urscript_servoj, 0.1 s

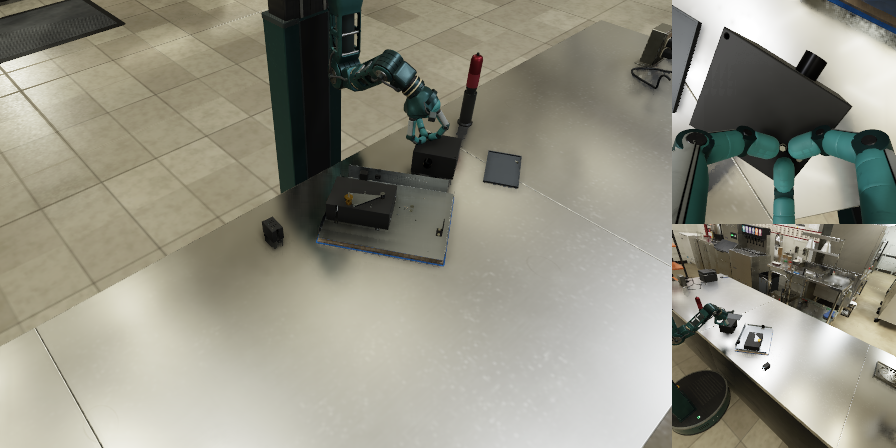R joints 14 -7 133 34 -83 146, 407 9 71, 21 12 -97, -84 -48 -24, 11, tips 0 -14 135, 12 7 135, -13 7 135. Torso joints 621. Base. Camera 1154 -1002 932, -54 48 -69, 67 74 0
servoj([0.2366, -0.1221, 2.3208, 0.5926, -1.4401, 2.5470])
rq_move(235)
set_thumb([0.000, -0.014, 0.135])
set_index([0.012, 0.007, 0.135])
set_middle([-0.013, 0.007, 0.135])
set_torso([0.621])
set_base([0.000, 0.000, 0.0000])

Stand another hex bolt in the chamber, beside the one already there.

servoj([0.2474, -0.1048, 2.3697, 0.5971, -1.4989, 2.5771])
rq_move(233)
set_thumb([0.000, -0.015, 0.135])
set_index([0.013, 0.008, 0.137])
set_middle([-0.013, 0.007, 0.136])
set_base([0.000, 0.000, 0.0001])
